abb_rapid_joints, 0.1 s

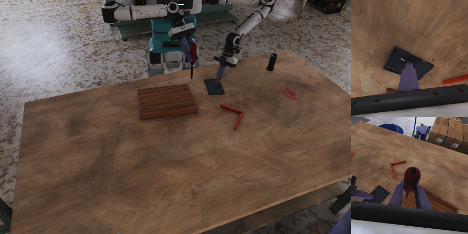R joints 95 20 -88 113 -127 73 -110, 512 62 1025, 62 35 -70, 49 -87 0, 29. L joints 86 70 -115 122 68 -46 11, 407 235 791, 25 -28 -93, 74 67 0, 0. Torso joints 345. Base. Camera 1592 -123 1693, -71 6 -70, 9 100 0
T_ROB_R: MoveAbsJ [94.8,20.2,-87.8,113.1,-126.6,73.0,-110.2], vmax, fine, tool0;
T_ROB_R: g_MoveTo 29.0;
T_ROB_L: MoveAbsJ [86.3,69.6,-114.9,122.3,68.5,-45.5,10.8], vmax, fine, tool0;
T_ROB_L: g_MoveTo 0.0;
Set_torso [344.7];
Set_base [0.0,0.0,0.0];

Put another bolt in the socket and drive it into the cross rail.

T_ROB_R: MoveAbsJ [94.8,20.2,-87.8,113.2,-126.6,73.0,-110.2], vmax, fine, tool0;
T_ROB_R: g_MoveTo 1.0;
T_ROB_L: MoveAbsJ [86.5,69.8,-114.8,122.4,68.7,-45.7,10.7], vmax, fine, tool0;
